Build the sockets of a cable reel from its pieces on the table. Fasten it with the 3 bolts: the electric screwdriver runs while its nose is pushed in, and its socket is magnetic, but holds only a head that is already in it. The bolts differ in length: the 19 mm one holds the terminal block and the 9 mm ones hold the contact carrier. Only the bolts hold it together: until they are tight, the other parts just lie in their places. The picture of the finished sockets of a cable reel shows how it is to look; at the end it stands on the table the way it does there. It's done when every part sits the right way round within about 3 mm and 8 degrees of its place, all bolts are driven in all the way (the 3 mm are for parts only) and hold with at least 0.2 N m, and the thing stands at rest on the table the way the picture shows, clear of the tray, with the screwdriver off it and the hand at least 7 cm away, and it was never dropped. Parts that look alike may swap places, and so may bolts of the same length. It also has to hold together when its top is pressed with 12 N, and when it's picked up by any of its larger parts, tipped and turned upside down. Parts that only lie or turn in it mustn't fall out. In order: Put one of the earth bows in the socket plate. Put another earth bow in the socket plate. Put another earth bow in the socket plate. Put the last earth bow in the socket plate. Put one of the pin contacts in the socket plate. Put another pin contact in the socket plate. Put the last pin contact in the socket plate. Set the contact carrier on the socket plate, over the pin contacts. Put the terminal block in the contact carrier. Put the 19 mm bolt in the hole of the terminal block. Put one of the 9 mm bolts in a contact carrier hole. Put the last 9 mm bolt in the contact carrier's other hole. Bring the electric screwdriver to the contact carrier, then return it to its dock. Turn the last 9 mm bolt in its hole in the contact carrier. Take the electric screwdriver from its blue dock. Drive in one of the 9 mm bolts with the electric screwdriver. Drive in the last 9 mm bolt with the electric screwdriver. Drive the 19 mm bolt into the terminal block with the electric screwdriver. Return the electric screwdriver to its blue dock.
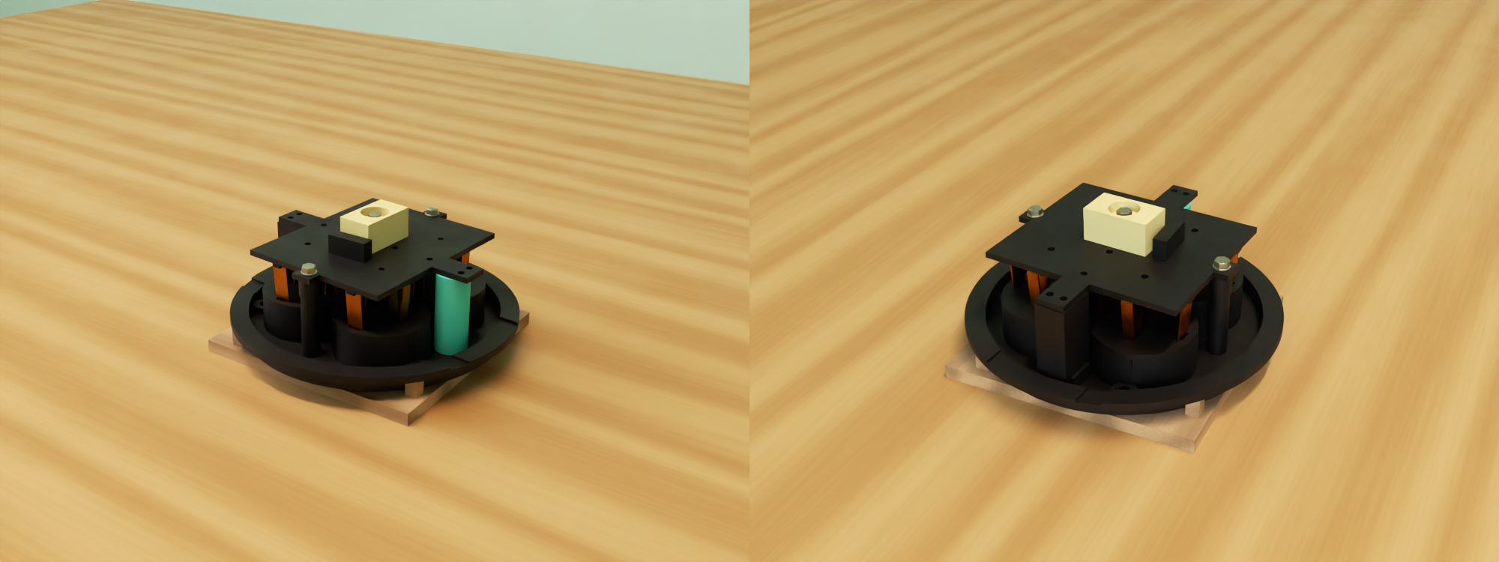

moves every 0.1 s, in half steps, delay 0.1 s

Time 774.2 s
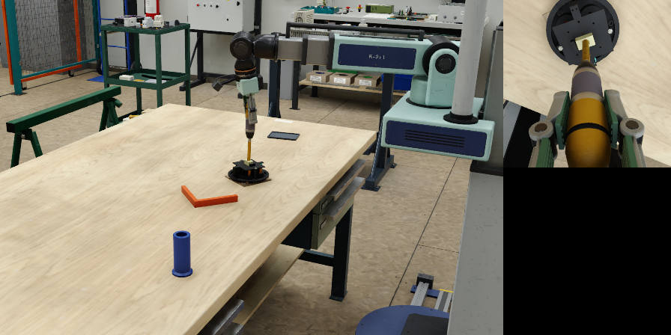C520 R502635720511598519473485595030e521580708

R514512453537500511500
R513514454535500510500
R511514460531500509500
R509512466525500507500
R506508479516500505500
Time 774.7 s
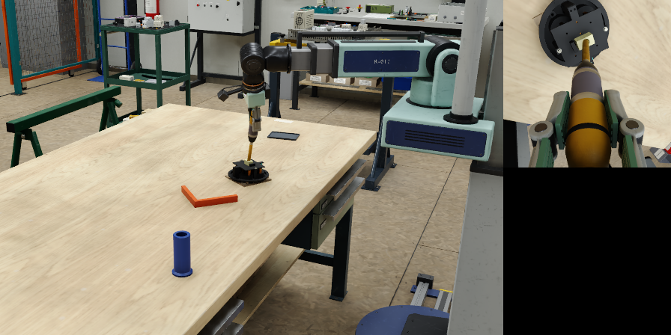C520 R505637711504590543475459588030e527586689

hold
R501498498
R500494500
hold
hold
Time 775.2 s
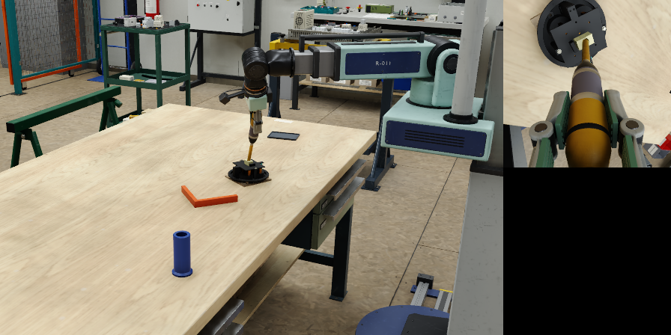C520 R505637710503589546476456587030e528586687

hold
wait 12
R500494500
R500482500498500499500
R499470504490500497500
R500464513473500492500
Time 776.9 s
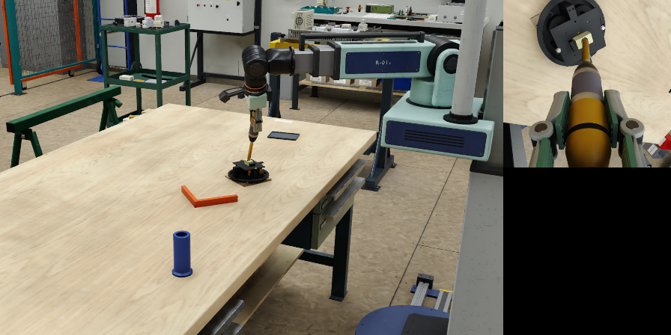C520 R505635710503590544475458587030e528584688

R498466522456500488500
R498468529446500485500
R496474528447500486500
R498488522460500489500
R500500513475500493500
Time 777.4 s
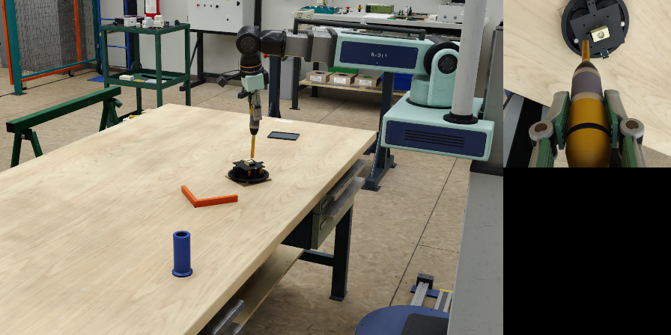C520 R505629715512599512473492596030e522575707

R501506506488500496500
hold
R500500500
hold
hold
hold
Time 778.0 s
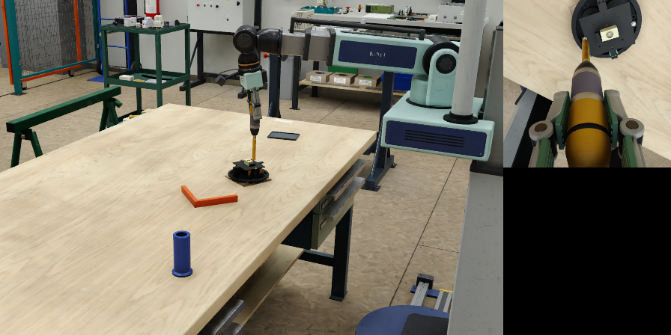C520 R505630716514599507473498596030e521576710

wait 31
R500500500
R503508500
R506524499
R509536502501500498500
R507532501
R504518501
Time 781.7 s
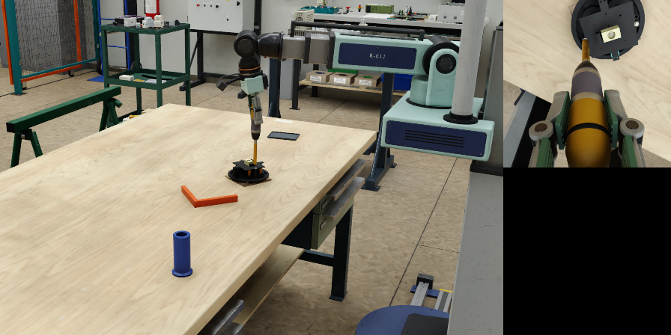C520 R506635716515599507473497596030e522580710

hold
hold
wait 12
R500502500
R500506500
R500508500
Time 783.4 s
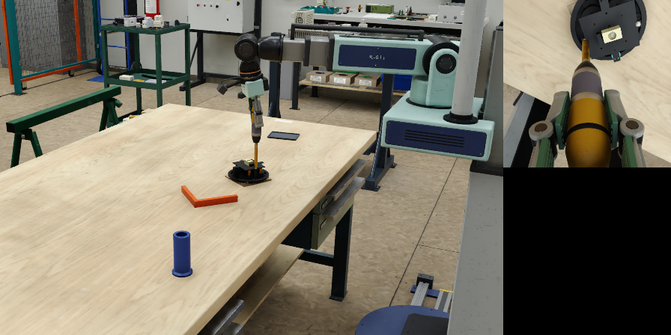C520 R506637716515599507473497596030e522581710

R500508500
R500508500
hold
R500506500
hold
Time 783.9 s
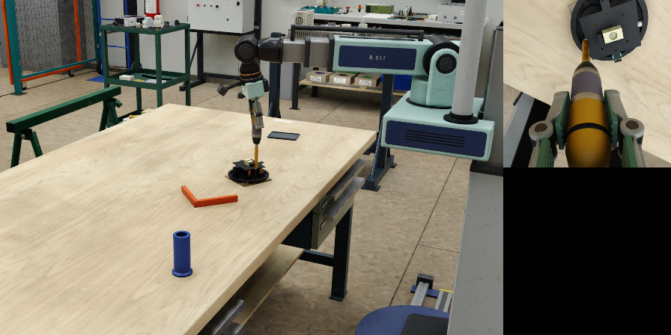C520 R506637715515599506473498596030e522582710

R499508502
hold
hold
hold
R500508503
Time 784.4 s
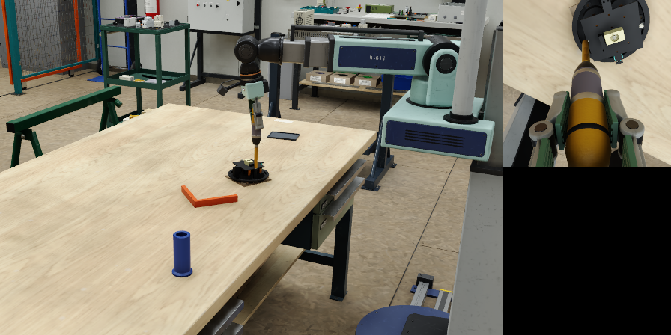C520 R506638716515599507473497596030e523582710

hold
hold
R500508503
hold
hold
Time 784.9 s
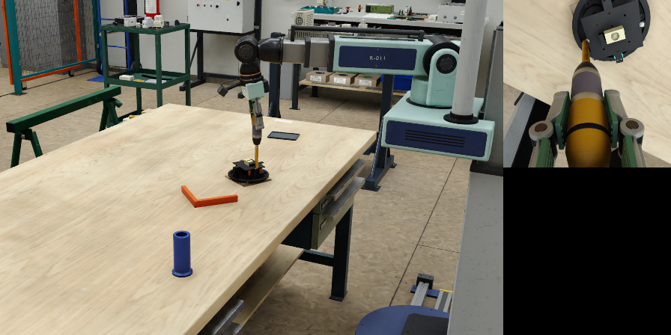C520 R506638715514599506473498596030e522582710

hold
hold
hold
hold
hold
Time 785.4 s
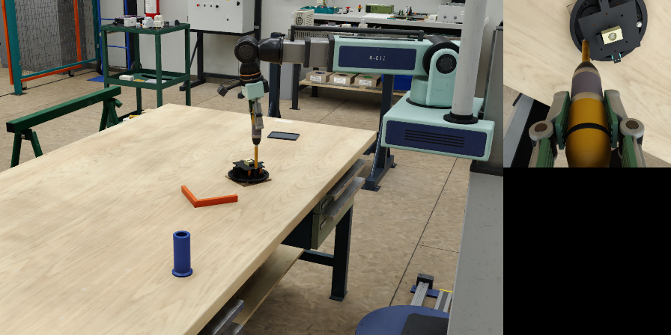C520 R506638715515599506473498596030e522582710

hold
hold
hold
hold
hold
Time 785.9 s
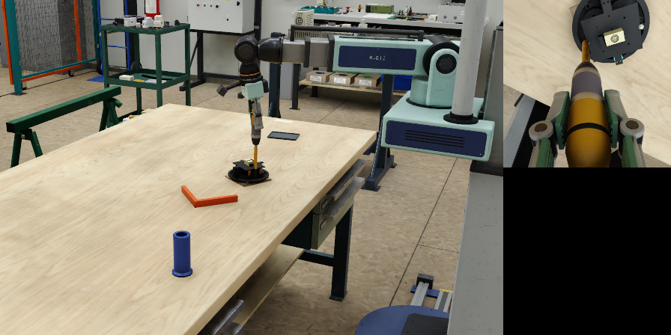C520 R506638716515599507473497596030e522582710

R498510499
hold
hold
R500508497
hold
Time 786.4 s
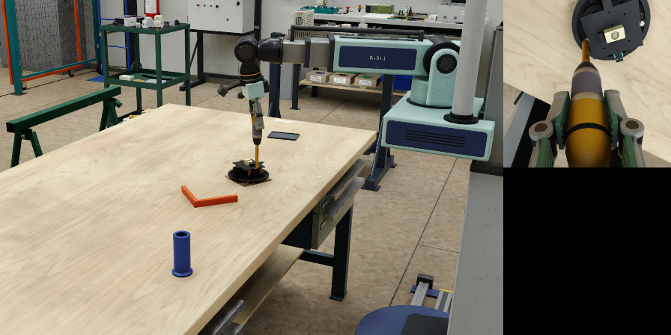C520 R506638715515599506473499596030e522582710

hold
hold
hold
hold
hold
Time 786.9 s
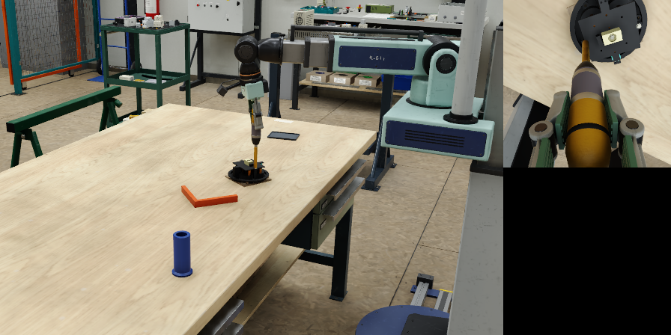C520 R507638715515599507473498596030e522582710

hold
hold
hold
hold
hold
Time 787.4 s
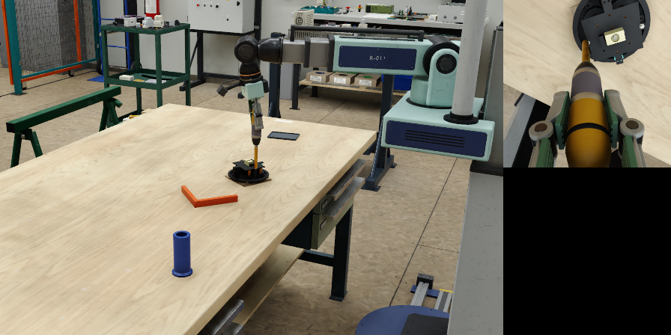C520 R506638716514599507473497596030e522582710

hold
hold
hold
hold
hold
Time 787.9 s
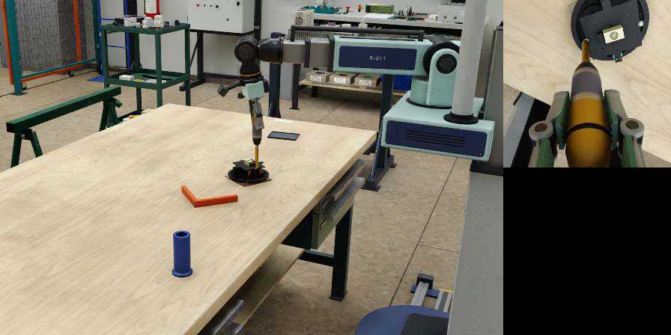C520 R506638715515599506473498596030e522582710

hold
hold
hold
hold
hold
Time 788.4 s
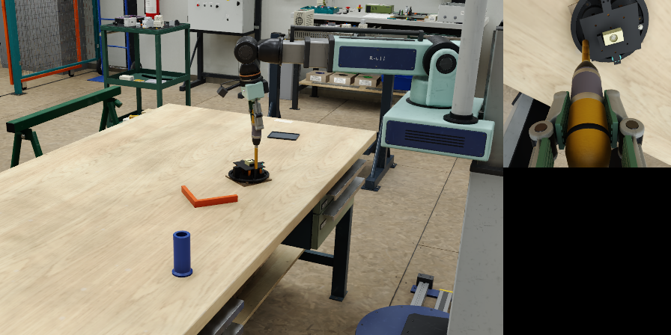C520 R506638716515599507473497596030e522582710

hold
hold
hold
hold
hold
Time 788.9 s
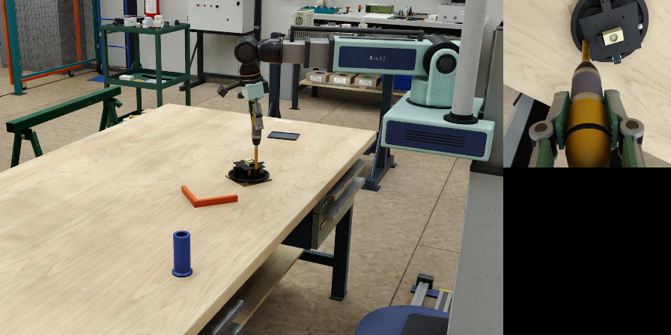C520 R506638716515599507473497596030e522582710

hold
hold
hold
hold
hold
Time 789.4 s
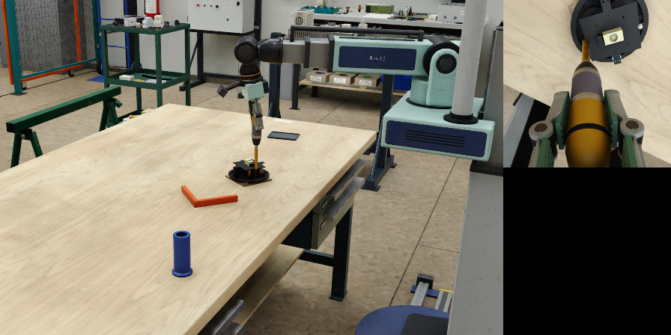C520 R506638716515599507473497596030e522582710

hold
hold
hold
hold
hold
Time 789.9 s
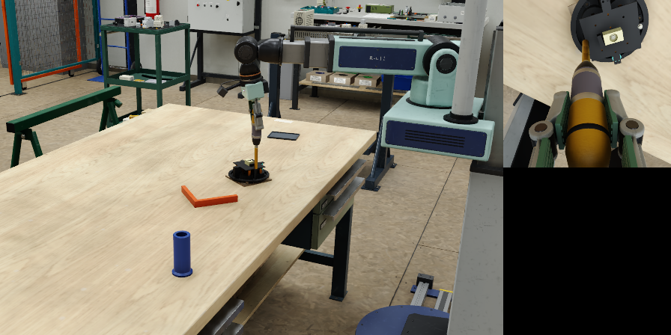C520 R506638716515599507473497596030e522582710

hold
R499498502
R499494502
R499494502
hold
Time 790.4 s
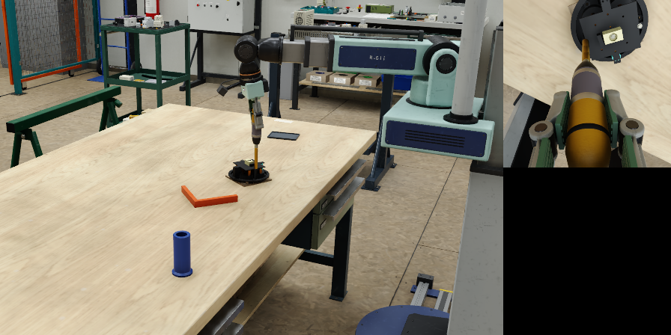C520 R506637716515599507473498596030e522582710

R500498500
hold
hold
hold
hold
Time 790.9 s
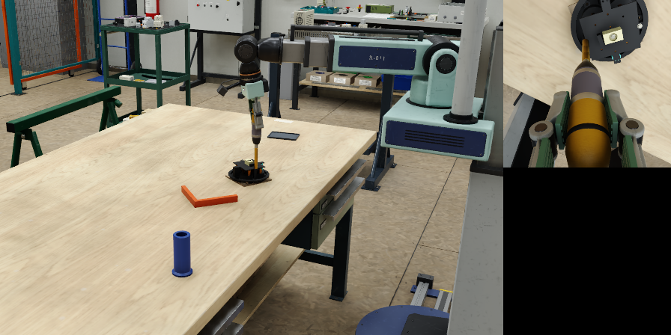C520 R506637716515599507473498596030e522582710

hold
hold
hold
hold
hold
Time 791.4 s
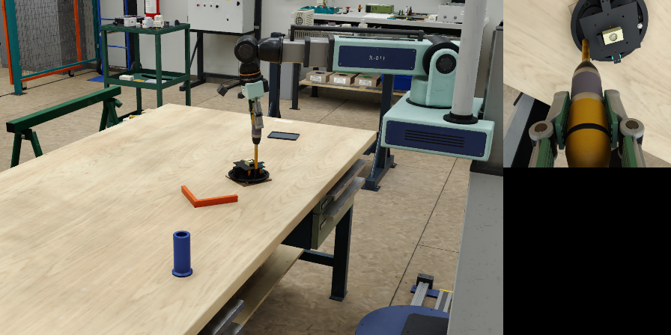C520 R506637716515599507473498596030e522582710

hold
hold
hold
hold
hold
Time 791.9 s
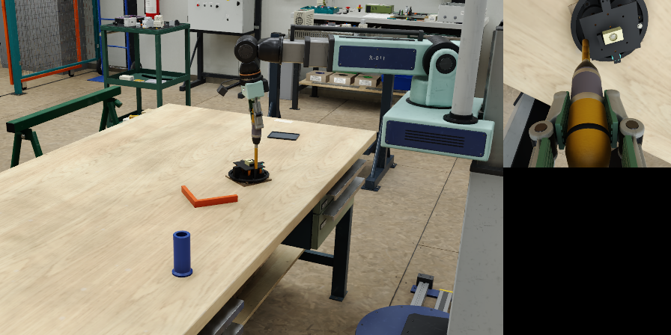C520 R506637716515599507473498596030e522582710

hold
hold
hold
hold
hold
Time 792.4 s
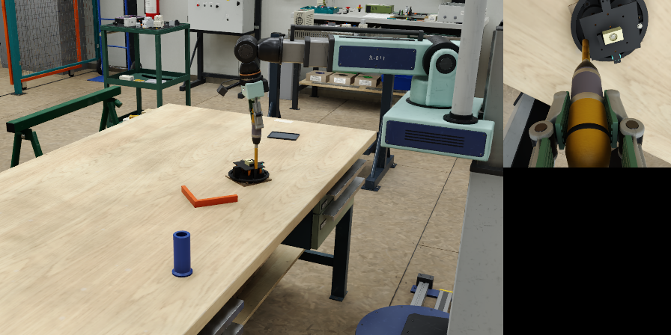C520 R506637716515599507473498596030e522582710

hold
hold
hold
hold
hold
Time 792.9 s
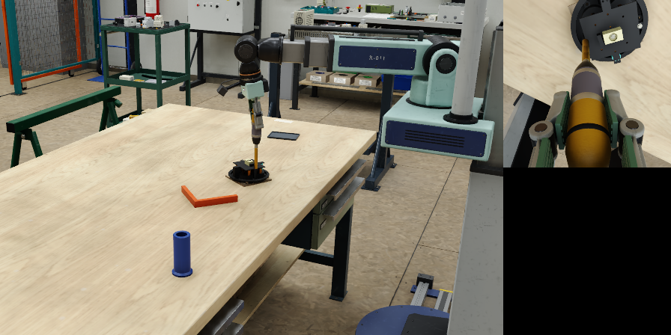C520 R506637716515599507473498596030e522582710

hold
hold
hold
hold
hold
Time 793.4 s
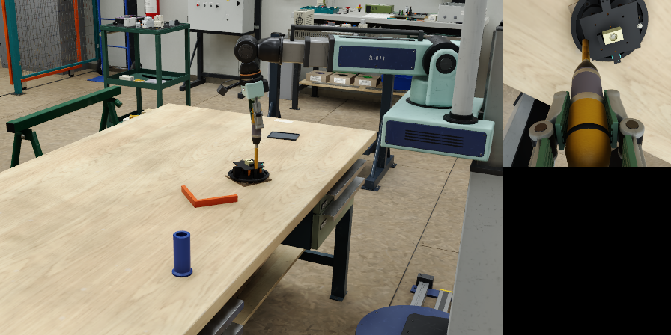C520 R506637716515599507473498596030e522582710

hold
hold
hold
hold
hold
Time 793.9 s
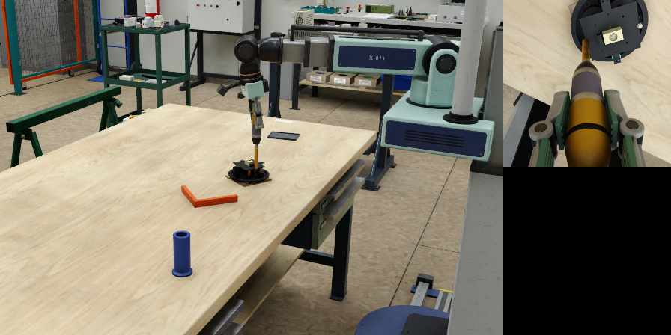C520 R506637716515599507473498596030e522582710

hold
R500500500
R500504500
R500508500
hold
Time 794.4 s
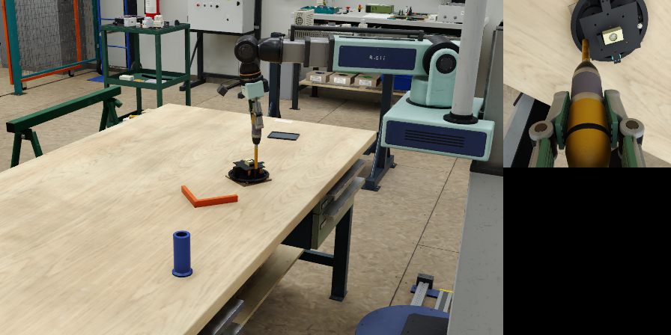C520 R506638716515599507473497596030e522582710

R500508500
hold
R500508500
hold
R499508502
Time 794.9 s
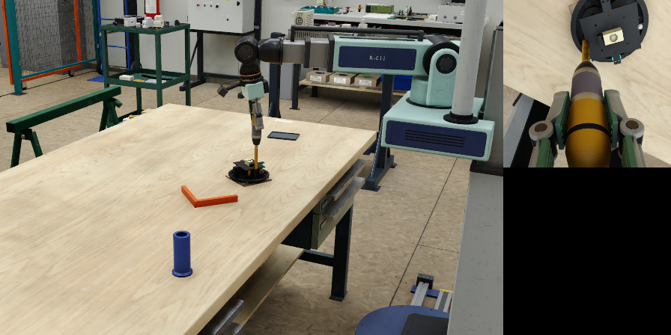C520 R506638716515599507473497596030e522582710

R499508502
hold
R500508500
R500508500
R500510500
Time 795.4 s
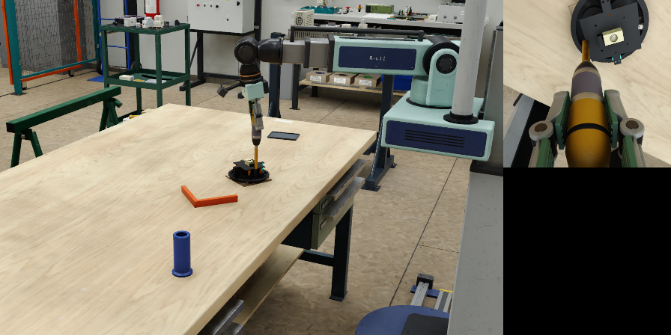C520 R506638716515599507473497596030e522582710

hold
hold
hold
hold
hold
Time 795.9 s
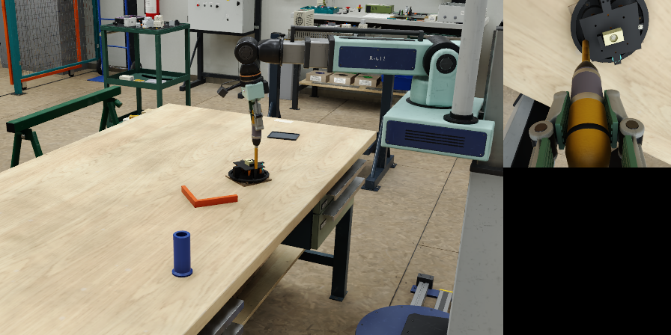C520 R506638716515599507473497596030e522583710

hold
hold
hold
hold
R499506502
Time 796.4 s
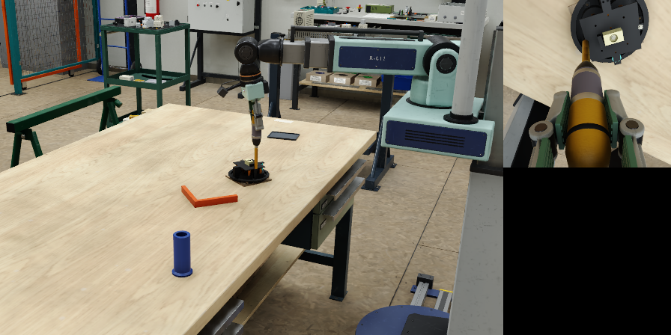C520 R506638716515599507473497596030e522583710

R499502504497500500500
R499498512490500500500
R496498528480500497500
R491502541469500494500
R489508550463500492500
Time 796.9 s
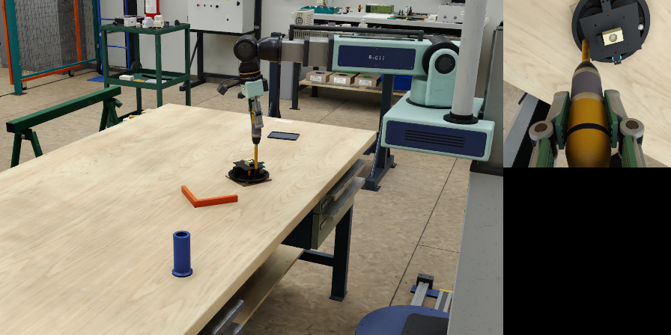C520 R506638719516599497473508596030e521582718

R489510550462500490500
R488512547463500492500
R488514541468500492500
R490514535472500493500
R491510528478500495500
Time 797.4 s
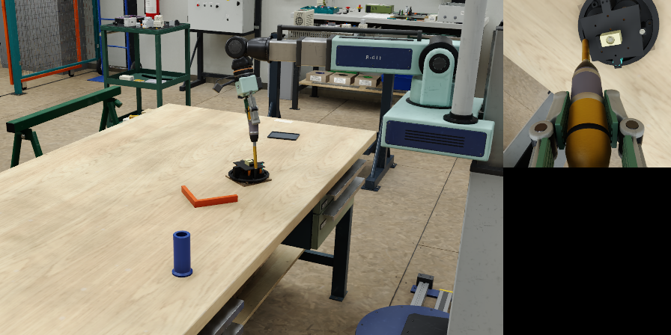C520 R503640729523593471475534590030e514586738

R495506516487500497500
R497500508
R499494502
hold
R500494500
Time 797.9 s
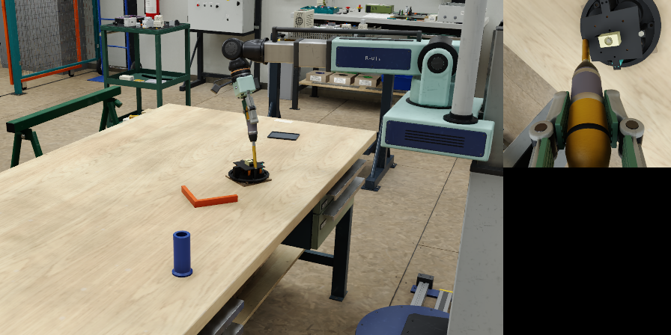C520 R502640731524591466475540588030e512587743

hold
R500498500498500499500
hold
hold
hold
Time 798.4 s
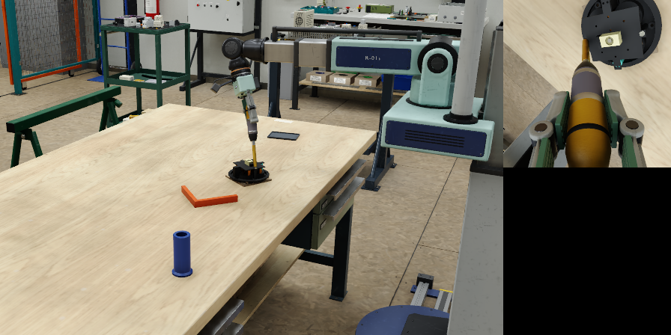C520 R502640731524591465475540588030e512587743

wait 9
R501492498
R499484494
R496476476502500501500
R488476447504500501500
R480478418506500502500
R474480398507500501500
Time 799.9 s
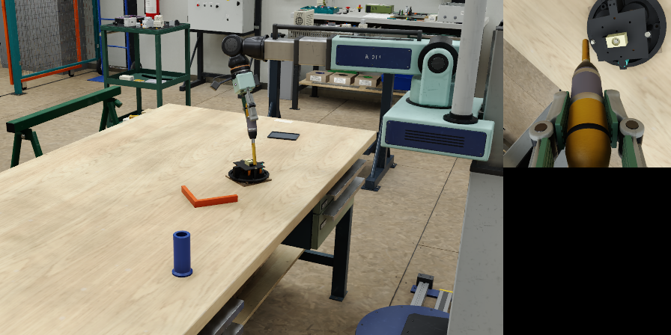C520 R501636726524591467475539589030e511584736

R471484388507500501500
R470486382509500502500
R472488381508500503500
R472488381508500503500
R470486382508500503500
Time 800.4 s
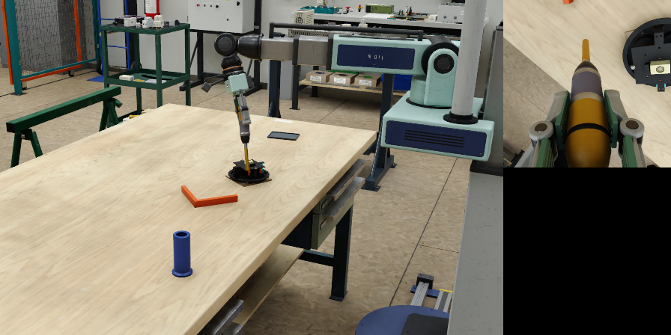C520 R495633702523594473474532591030e507580712

R469486381508500503500
R469486381506500502500
R469488381506500502500
R470488382508500503500
R470486382509500502500
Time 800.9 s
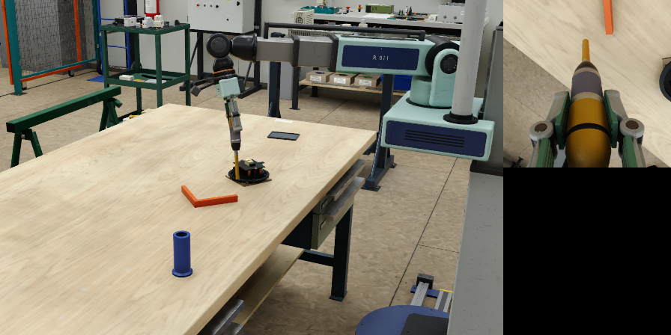C520 R489631677521595479474526593030e501577688

R472484381509500502500
R470486380509500502500
R472486381508500503500
R473488382508500503500
R472486384506500502500
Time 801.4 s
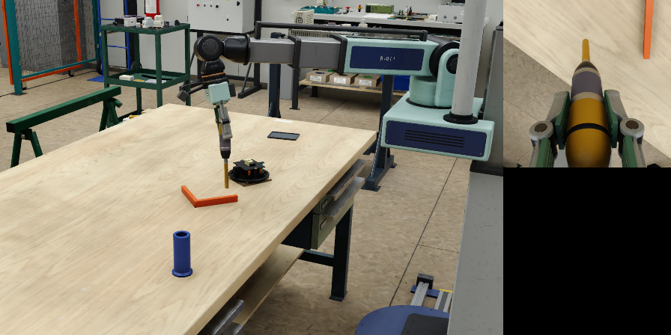C520 R483628651519597486473519594030e495574663

R472488384506500502500
R472486384509500502500
R472486384509500502500
R470486382509500502500
R470486382508500503500
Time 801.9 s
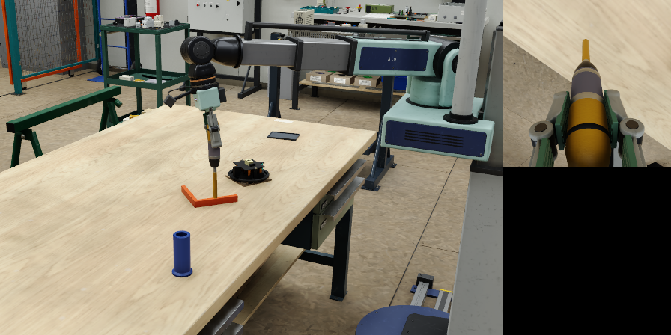C520 R476626626518598492473512595030e488571637

R470484380508500503500
R472484381508500503500
R472484381509500502500
R472484381509500502500
R472486381509500502500
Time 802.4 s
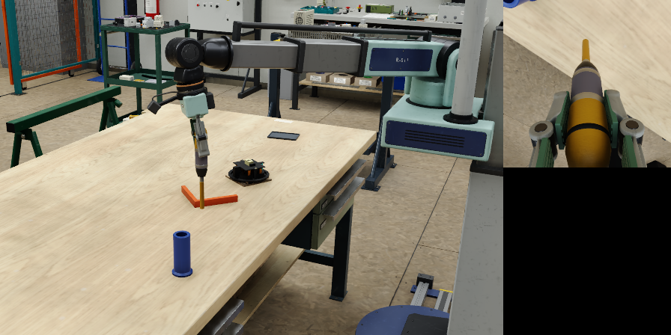C520 R470623601516599499473506596030e482568611

R472486381508500503500
R472488386508500503500
R472490394506500502500
R477496413504500501500
R486504440504500501500
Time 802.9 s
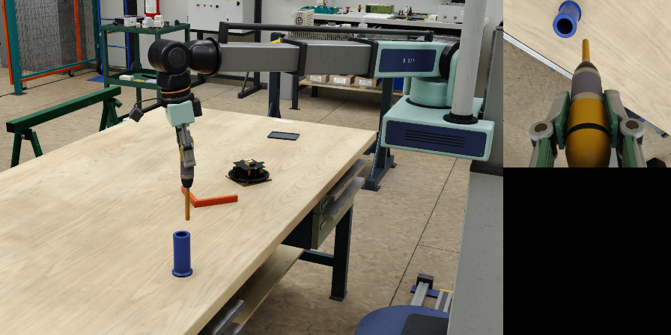C520 R464620577514599505473500596030e475566586

R494508469
hold
hold
hold
hold
hold
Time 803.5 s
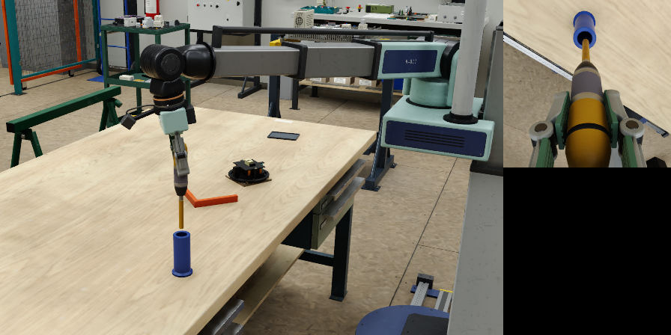C520 R463622571514599506473498596030e475567582

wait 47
R500502500
R500512500
R500528500
R500550500498500499500
R500566500
R500576500
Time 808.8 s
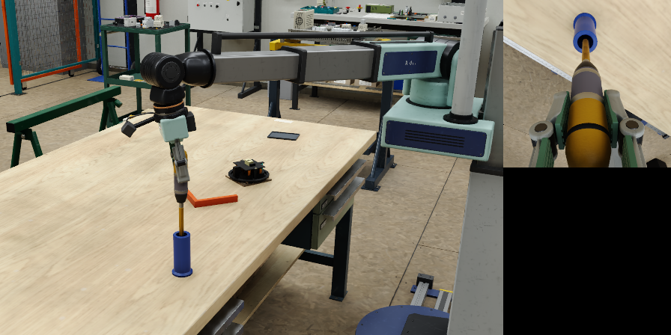C520 R463629571515599506473498596030e474574582

R500574500
R500568500
R500558500
R500550500
R500542500
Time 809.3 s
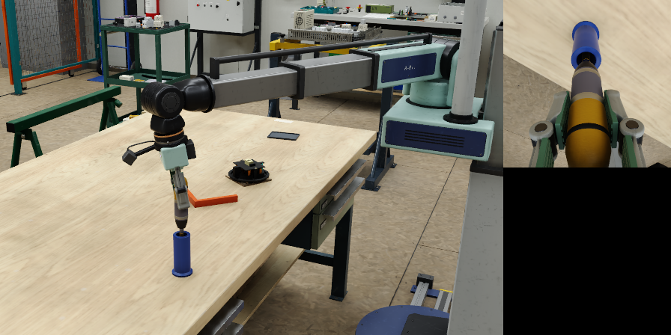C520 R463644571515599506473499596030e474587582

R500530500
R500520500
hold
R500504500
hold
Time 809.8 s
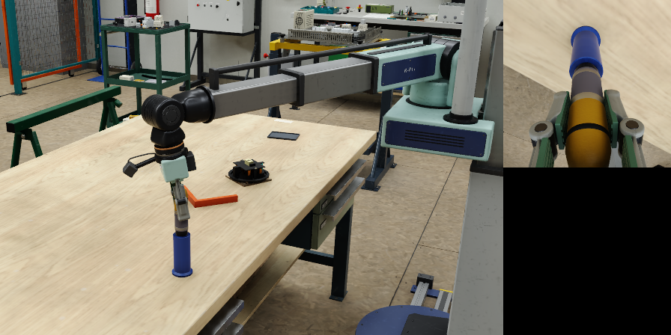C520 R463648571515599506473499596030e474591582

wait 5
R500502500500500500525
hold
hold
hold
hold
